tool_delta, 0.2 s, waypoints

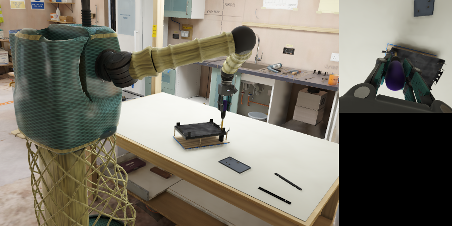R 352 568 1715, 1 100 2, -95 1 -31, 32. Base. Camera 800, 1 34 94, 100 -4 0

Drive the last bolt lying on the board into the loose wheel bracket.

R501500501500500500468 B500500500
